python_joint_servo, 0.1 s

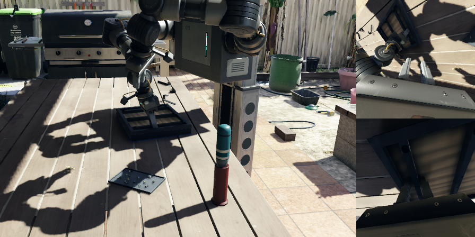R joints 92 -11 -107 88 -69 17 22, 385 78 43, -26 3 -97, -21 -98 2, 26. L joints 114 43 -103 96 -69 42 99, 516 222 268, -15 -50 -85, 77 48 -42, 26. Torso joints 659. Base. Camera 1001 1228 543, -51 -79 -34, -85 53 2
right.servo_j([1.605, -0.192, -1.864, 1.531, -1.196, 0.296, 0.377])
right.gripper.move(0.026)
left.servo_j([1.985, 0.756, -1.795, 1.679, -1.204, 0.733, 1.726])
left.gripper.move(0.026)
torso.move(0.659)
base.move(0.000, 0.000, 0.000)

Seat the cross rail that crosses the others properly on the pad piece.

right.servo_j([1.629, -0.186, -1.851, 1.539, -1.204, 0.317, 0.382])
right.gripper.move(0.062)
left.servo_j([1.987, 0.755, -1.795, 1.679, -1.205, 0.734, 1.726])
